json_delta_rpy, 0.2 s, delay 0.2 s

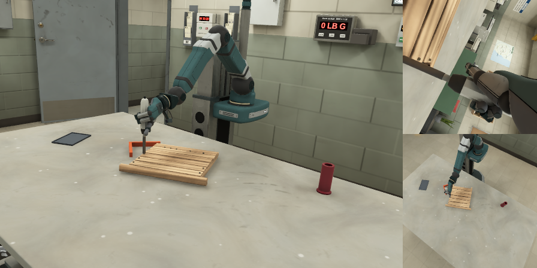R 41 -745 155, -57 -75 -34, 77 -63 10, 0, tips 65 96 79, 21 32 68, 4 34 59. Base. Camera 977 -1580 501, -57 77 -29, 79 60 6

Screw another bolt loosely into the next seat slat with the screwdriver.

{}
